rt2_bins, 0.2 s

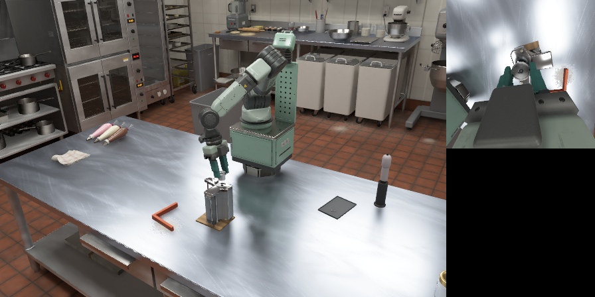R 461 89 217, 2 23 -97, 99 -12 0, 38. Camera 1507 891 947, -72 -54 -43, -59 81 -4

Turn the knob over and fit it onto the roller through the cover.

0 128 128 124 128 128 128 179
